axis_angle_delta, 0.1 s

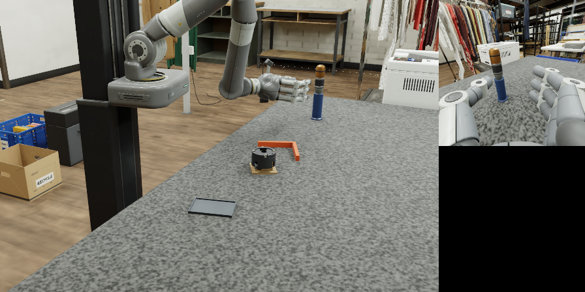R 548 305 928, 79 61 -5, 60 -79 -13, 79, tips 0 -53 176, 30 50 178, 0 50 178, -30 51 178. Base. Camera 740 -1438 1339, -26 90 -36, 96 28 0

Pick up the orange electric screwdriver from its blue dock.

position: 0.6 2.3 0.3; rotation: -0.31 -0.36 0.88 12.4; gripper: 7.9; thumb: 0.0 0.0 0.0; index: 0.0 0.0 0.0; middle: 0.0 0.0 0.0; ring: 0.0 0.0 0.0
base: 0.0 0.0 0.0
